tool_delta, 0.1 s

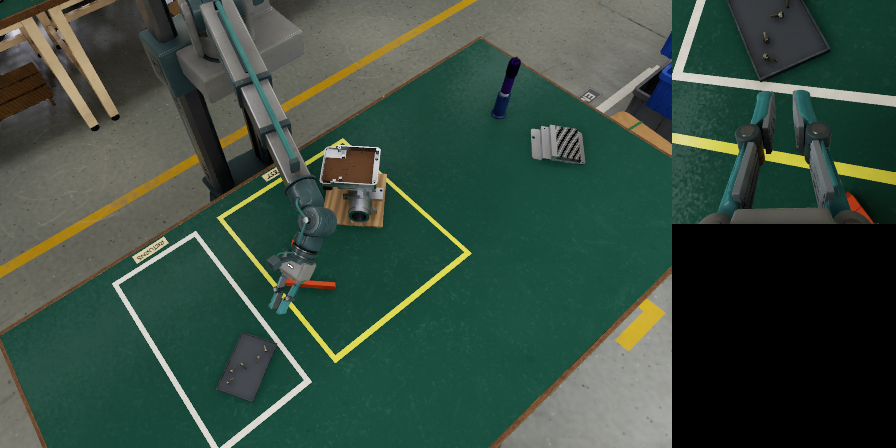R -189 1110 494, -45 64 -63, -76 10 64, 14. Base. Camera 1185, -4 84 55, 100 5 0

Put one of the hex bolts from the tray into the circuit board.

R524486563509512486500 B500500500
